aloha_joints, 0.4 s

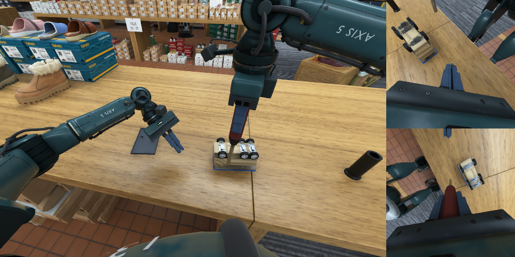R joints 103 18 -80 97 -76 102 0, 405 -20 275, 0 0 -100, 99 -14 0, 29. L joints 55 42 -57 82 -68 87 -106, 456 144 86, -30 -68 -67, -74 61 -29, 2. Torso joints 332. Base. Head 13 42. Camera 111 18 507, 72 16 -67, 22 -98 0
[0.956, 0.739, -0.998, 1.425, -1.190, 1.512, -1.847, 0.02, 1.793, 0.314, -1.399, 1.695, -1.329, 1.777, -0.006, 0.26, 0.332, 0.000, 0.000, 0.000, 0.220, 0.734]

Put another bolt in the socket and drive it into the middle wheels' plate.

[0.687, 0.776, -0.920, 1.690, -1.047, 1.056, -1.444, 0.00, 1.795, 0.313, -1.398, 1.694, -1.327, 1.779, -0.006, 0.00, 0.332, 0.000, 0.000, 0.000, 0.219, 0.734]
